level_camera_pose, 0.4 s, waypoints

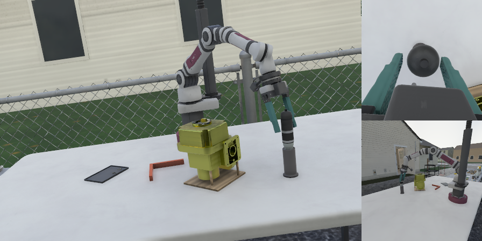R 284 336 1162, 15 95 -27, -89 0 -46, 55. Camera 1258, -3 23 97, 99 14 0
R571584541515595473411500454055

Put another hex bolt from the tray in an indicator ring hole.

R564573548514595473408503462055
